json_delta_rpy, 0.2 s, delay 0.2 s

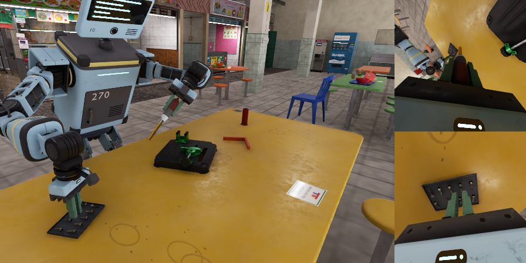R 594 -447 52, -2 -1 -100, 49 -87 -1, 11. L 544 -4 261, -12 -69 -71, 65 49 -58, 30. Base. Camera 1229 -688 529, -58 74 -35, 78 63 3

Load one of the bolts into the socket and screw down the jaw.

{"right": {"position": {"x": 0.9, "y": -0.2, "z": -1.8}}, "left": {"position": {"x": 0.0, "y": -1.4, "z": -1.0}, "grip": 0.01}}
